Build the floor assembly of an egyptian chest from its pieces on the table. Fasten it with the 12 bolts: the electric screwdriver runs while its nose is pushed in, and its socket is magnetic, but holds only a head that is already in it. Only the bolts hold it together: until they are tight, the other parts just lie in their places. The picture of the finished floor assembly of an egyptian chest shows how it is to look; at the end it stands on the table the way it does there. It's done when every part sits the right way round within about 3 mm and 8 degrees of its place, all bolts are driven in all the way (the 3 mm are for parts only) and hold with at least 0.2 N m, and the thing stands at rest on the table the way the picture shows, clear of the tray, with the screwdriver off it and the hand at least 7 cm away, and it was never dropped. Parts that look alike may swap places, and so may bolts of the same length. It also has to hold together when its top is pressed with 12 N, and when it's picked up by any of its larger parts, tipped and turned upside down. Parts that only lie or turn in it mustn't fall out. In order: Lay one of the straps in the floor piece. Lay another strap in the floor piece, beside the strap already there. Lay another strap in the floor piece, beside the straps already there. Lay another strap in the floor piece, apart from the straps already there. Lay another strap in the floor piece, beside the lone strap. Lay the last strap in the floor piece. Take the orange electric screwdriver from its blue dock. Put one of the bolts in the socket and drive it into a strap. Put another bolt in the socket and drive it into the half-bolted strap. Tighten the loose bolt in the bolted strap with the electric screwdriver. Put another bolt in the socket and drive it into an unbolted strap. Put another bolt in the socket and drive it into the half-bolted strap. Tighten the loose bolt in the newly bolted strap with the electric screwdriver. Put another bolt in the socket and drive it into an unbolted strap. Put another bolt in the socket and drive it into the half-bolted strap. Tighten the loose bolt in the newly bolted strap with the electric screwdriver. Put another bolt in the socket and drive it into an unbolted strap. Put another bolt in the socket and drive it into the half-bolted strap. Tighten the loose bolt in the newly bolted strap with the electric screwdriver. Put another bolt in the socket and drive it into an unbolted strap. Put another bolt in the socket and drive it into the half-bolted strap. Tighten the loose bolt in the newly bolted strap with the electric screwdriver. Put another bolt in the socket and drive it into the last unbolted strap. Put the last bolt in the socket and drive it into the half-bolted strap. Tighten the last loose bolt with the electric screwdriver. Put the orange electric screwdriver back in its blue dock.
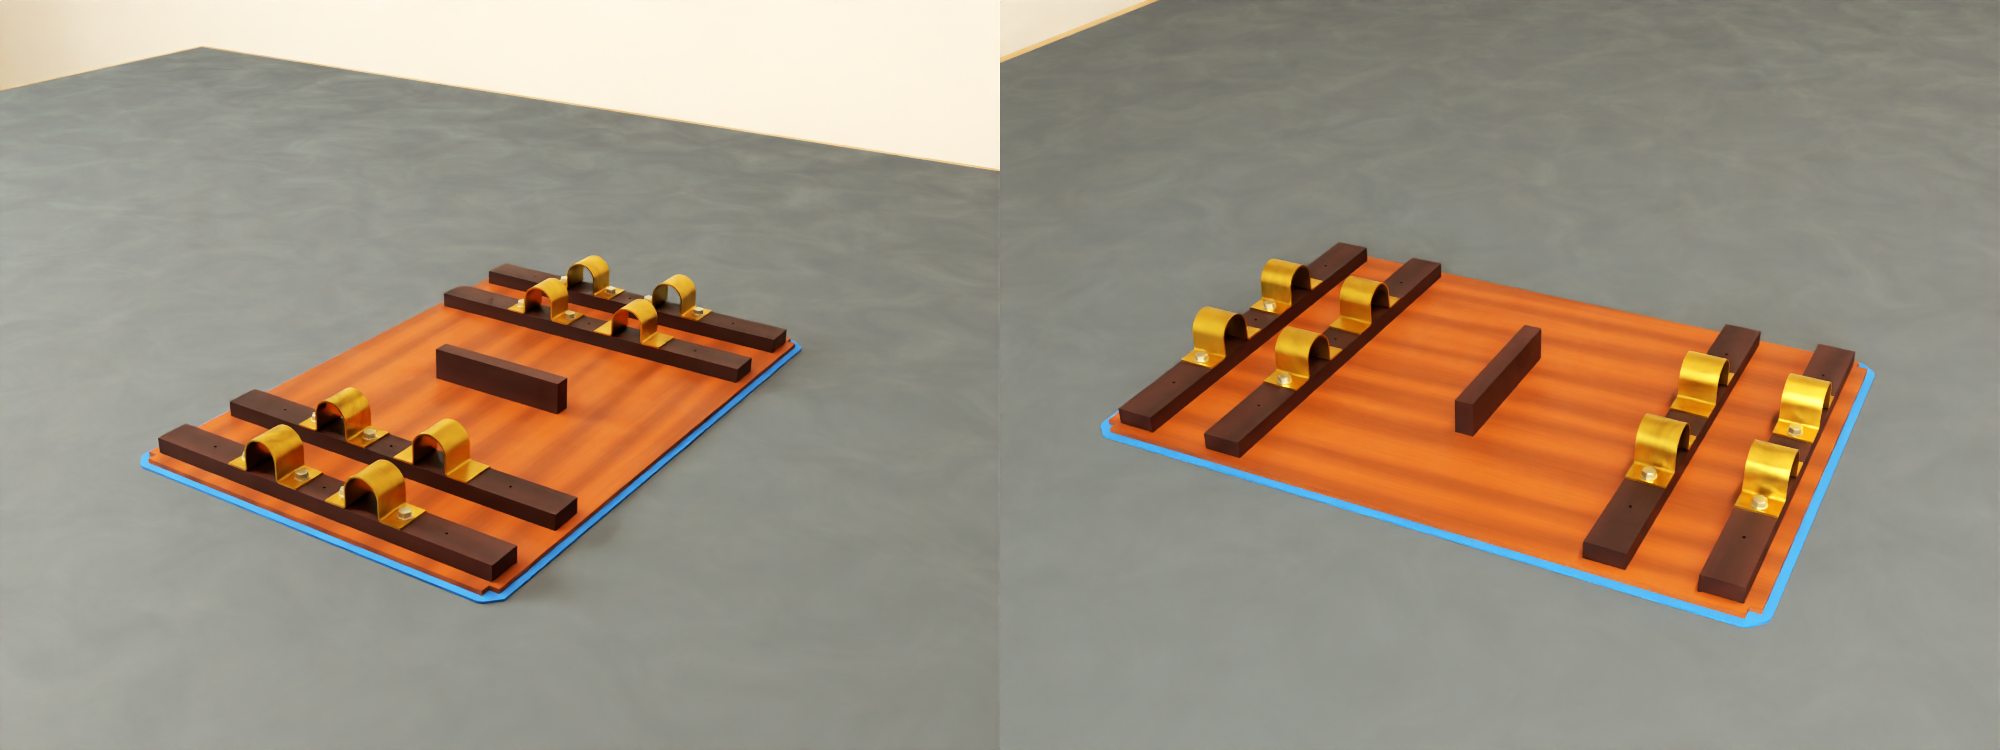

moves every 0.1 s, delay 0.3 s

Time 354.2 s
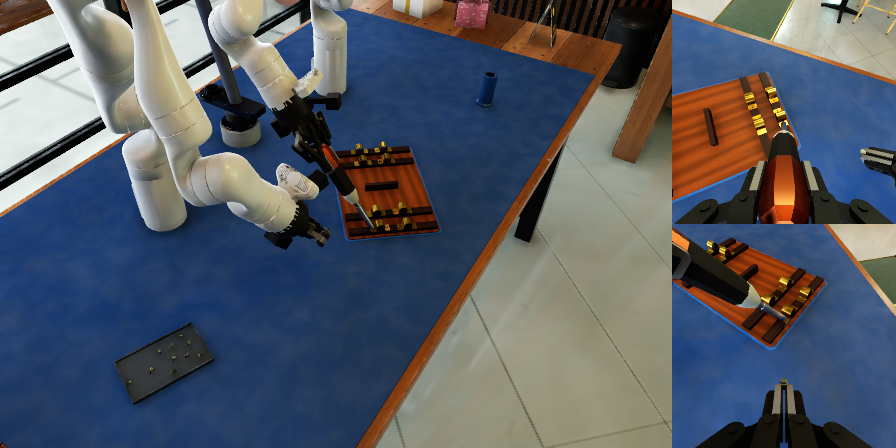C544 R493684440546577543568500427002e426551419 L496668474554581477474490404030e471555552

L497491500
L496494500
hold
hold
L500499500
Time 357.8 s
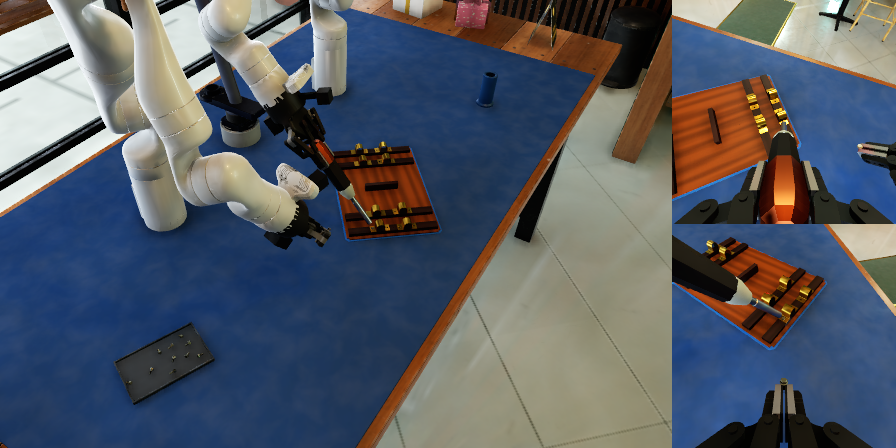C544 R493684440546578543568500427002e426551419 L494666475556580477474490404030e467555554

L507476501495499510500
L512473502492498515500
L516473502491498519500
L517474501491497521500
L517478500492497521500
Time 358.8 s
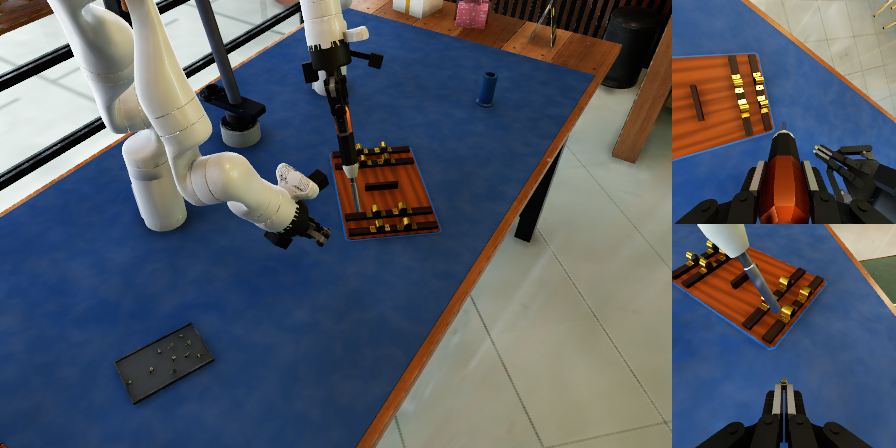C544 R493684440546578543568500427002e425551419 L504646476516590460492461408030e494538576

L515496495496498517500e527503502
L515498495497498518500
L515499493498498519500
L516503492498497521500
L518506490498497524500
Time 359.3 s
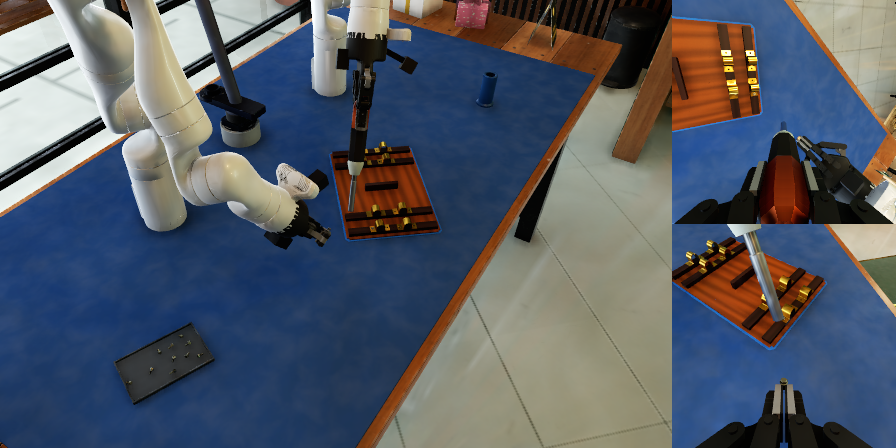C544 R493684440546578543568500427002e426551419 L511643474490588454509454411030e509537581

L517509489499498525500
L515511488499499523500
L509512489499499518500
L506512491500499512500
L502509494500500508500
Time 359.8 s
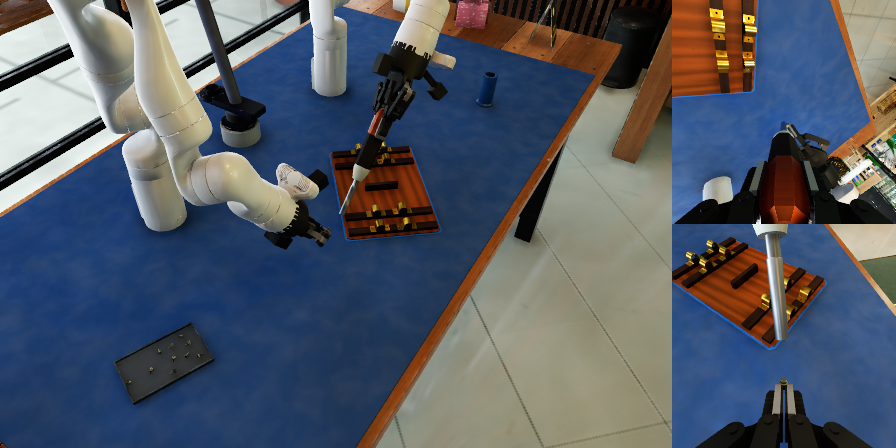C544 R493684440546578543568500427002e426551419 L520646470459577451530460413030e532545577

L500506497
L498503499
hold
hold
hold
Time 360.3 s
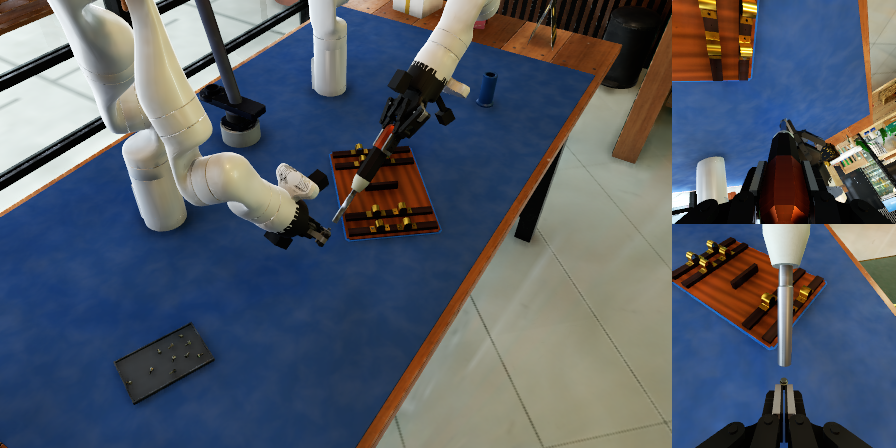C544 R493684440546578543568500427002e426551419 L522651466447569450536465413030e546555571

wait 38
L500500499
L499501499
L497503498500500501500
L497503497
R500499500 L497504497
L498503497
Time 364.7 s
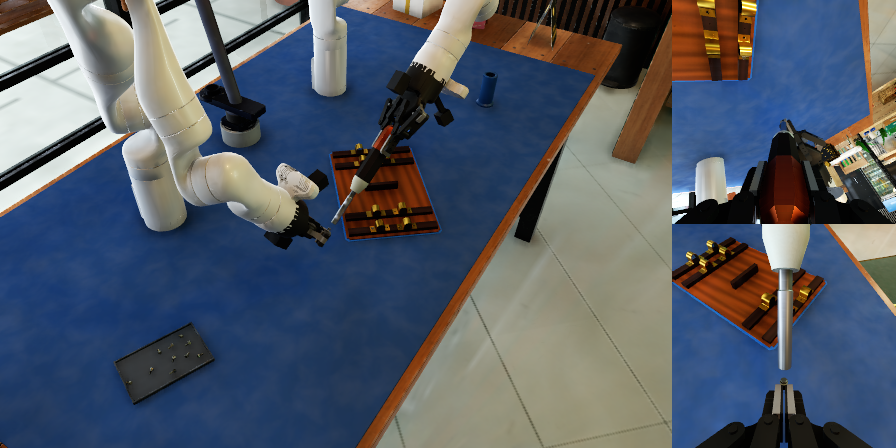C544 R493684440546578543568500427002e426551419 L521652466448569450536465413030e546555571

L498503498
hold
L498500499
L498500498
L497498497
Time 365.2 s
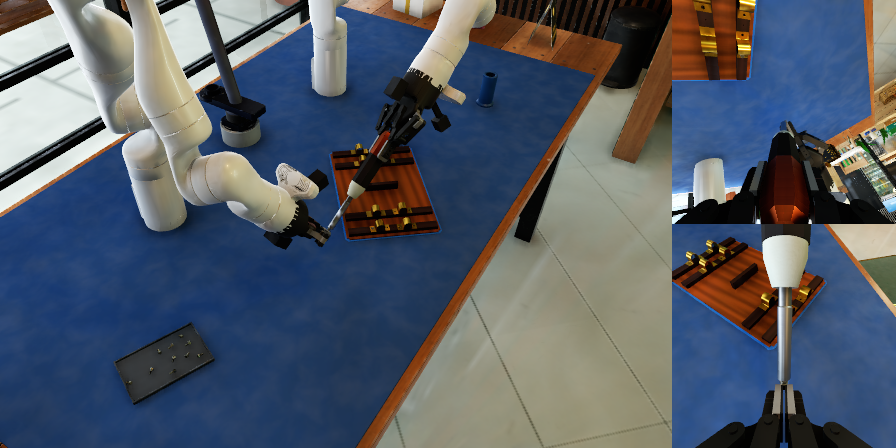C544 R493684440546578543568500427002e425550419 L520654465447569450536466413030e547557569

L496497497501500499500
L493493495503500496500
L489489492506500493500
L487487490507500491500
L486488489507500491500
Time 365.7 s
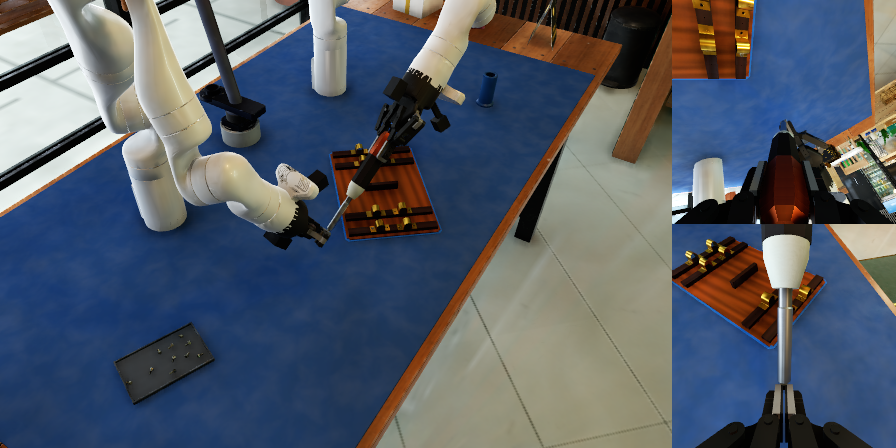C544 R493684440546578543568500427002e425550419 L520653464448570451536466413030e546556568

L490492492508493497500
L496498497509485505500
L499502499509480510500
L499501499510479511500
L498500499511479510500
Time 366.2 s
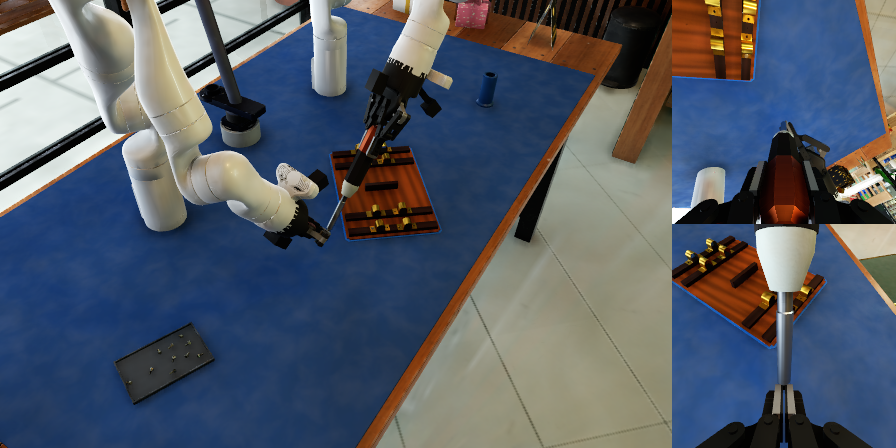C544 R493684440546578542568500427002e426550420 L514647460460583462535475410030e530552562

L498500499511478510500
L498500499511478510500e489499495
L498500499510479510500
L498500499510479510500
L498500499511478510500
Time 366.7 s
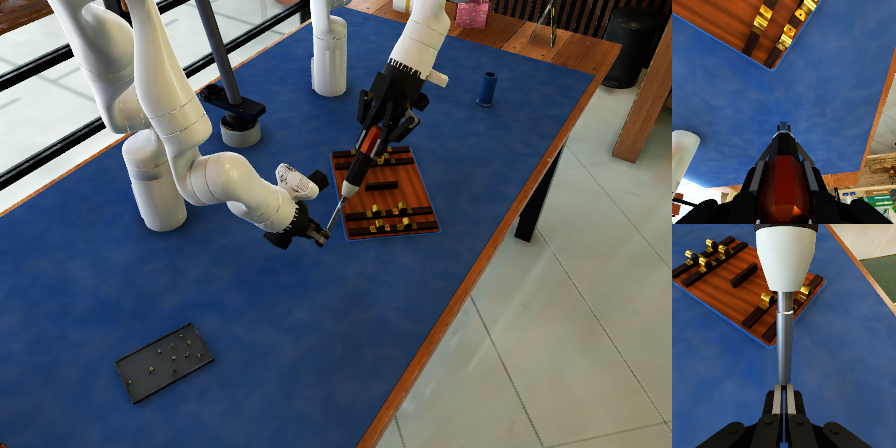C544 R493684440546578542568500427002e426550419 L515648460459583462569501428030e527552560

L498500499511478510500
L499499499510479510500
L499499499510479510500
L499499499511479510500
L499499499508485507500
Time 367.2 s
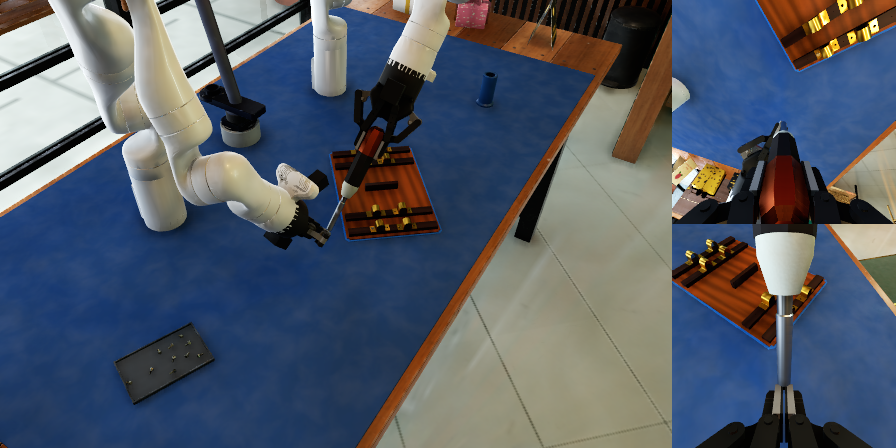C544 R493684440546578543568500427002e426550419 L514648459459583463589527462030e523552558

L499500499503493503500
hold
hold
L499500500499500500500
hold
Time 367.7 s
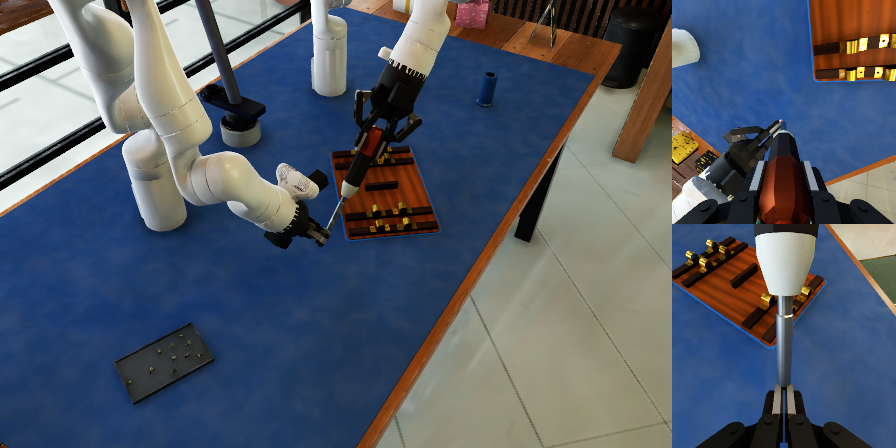C544 R493684440546578543568500427002e426550419 L514648459458583463590543494030e521552557

hold
L500499499
hold
hold
hold
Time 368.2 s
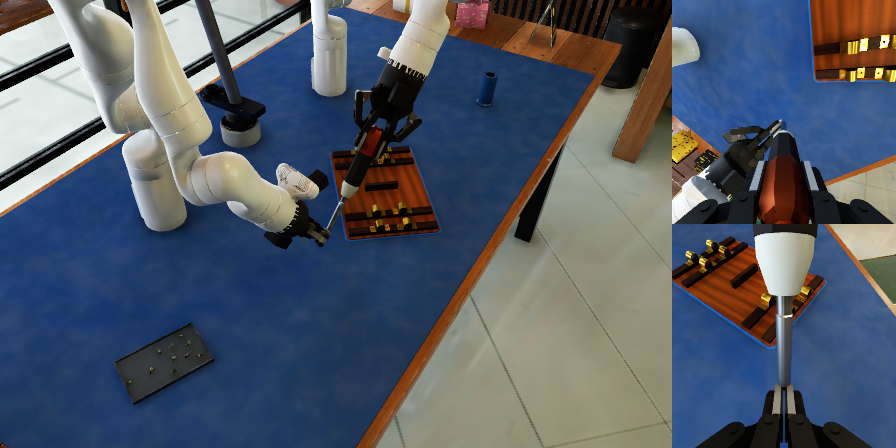C544 R493684440546578543568500427001e426550419 L514648459458583463590543494030e521552557

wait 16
R500500501501500500514
R500500501501500500510
hold
hold
hold
hold
hold
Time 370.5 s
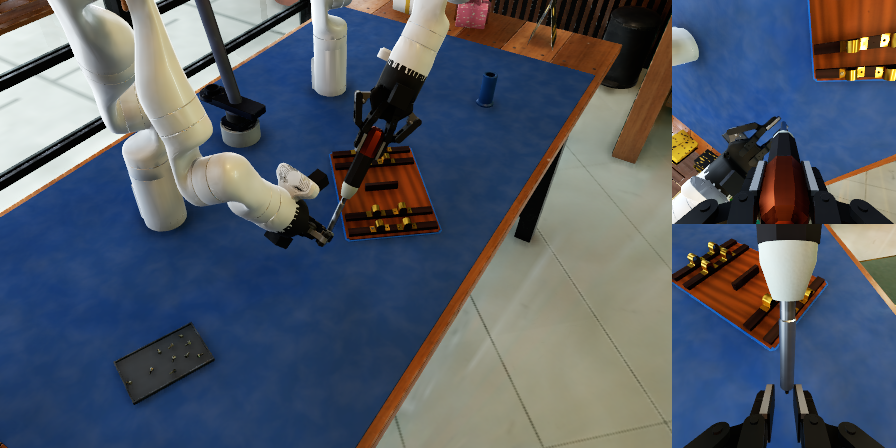C544 R493684440546577543568500427016e426551419 L514648459458583463590543494030e521552557

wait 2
L501497501
L502495501
R499499499 L504492502499501499500
R499498498 L505490504499503498500
R495495495500501501500 L506489505498508495500
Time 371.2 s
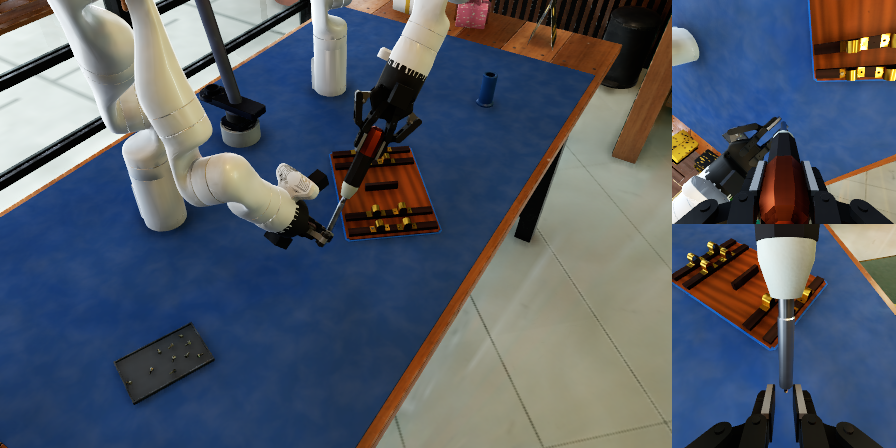C544 R493684440546577543568500427016e426551419 L514648459458583463590543494030e521552557

R491493493501502503493 L507489504498512492500
R486493490502505505500 L507490504497518489500
R482493487503507508500 L508491503496523486500
R477496484504509511500 L508494503495527484500
R474499482505511514500 L507496502496529483500
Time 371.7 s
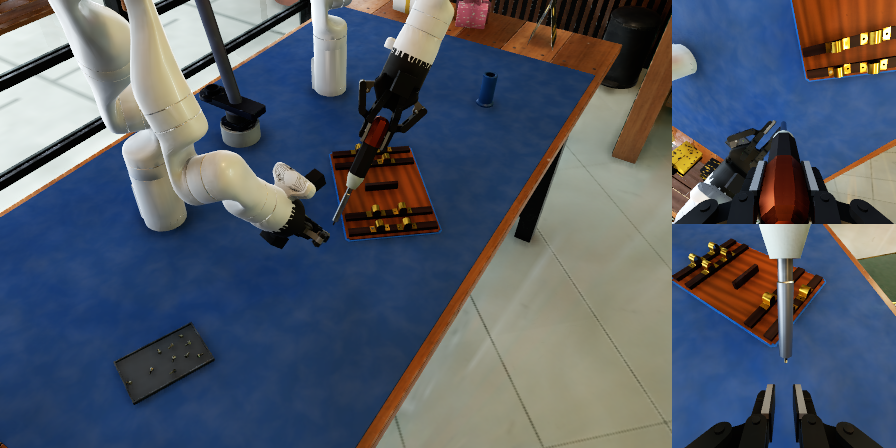C544 R491682438546578543567502426016e424549421 L517643461461585465592536484030e521551559

R472502482506513516500 L506497502497530484500
R471502481505515517500 L506499501497530485500
R469504480504516518500 L508502502498530486500e494506489
R468505479504516519500 L506504502500530486500
R467505478504517519500 L505504502500530487500
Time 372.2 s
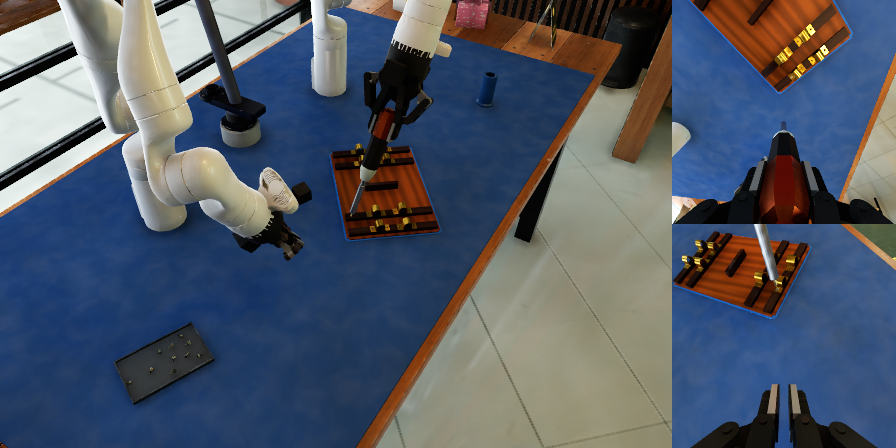C544 R479680430537583542550520416008e424546427 L521640463472593476579508439030e520552556

R466504477503518519500 L506505501501530488500
R464505477502519520500 L507508501502529489500
R463507477501520520500 L505509501503528490500
R462509476500521520500e518507497 L504511501503527492500
R461510476499521521500 L505512501504524493500
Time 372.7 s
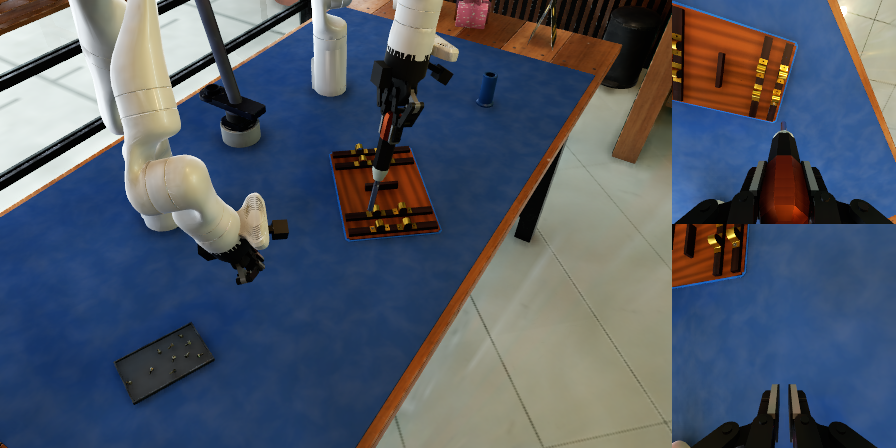C544 R462682418521590538512537408008e428545429 L525643464486598487534493406030e517556550

R461511476498521521500 L505513501504520494500
R462512475497522521500 L501514500503516495500
R462514474496522520500 L501513500501510497500
R463514475494522519500 L501513501501505499500
R465516477494520518500 L501509501
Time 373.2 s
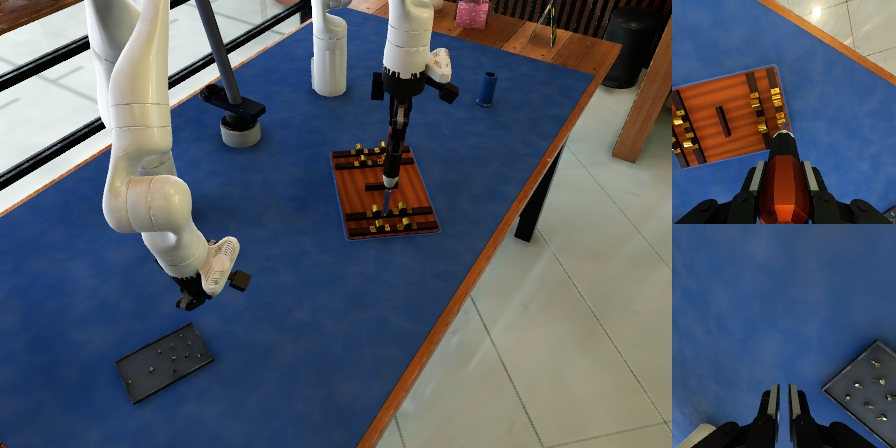C544 R442686406502594534464532412008e436549427 L527649465497600498487498401030e516561544

R471517481495516515500 L500505500
R478517486496512511500 L500502500
R486515489496508507500 L500500501500500499500
R493512495498504504500
R497508498499501502500
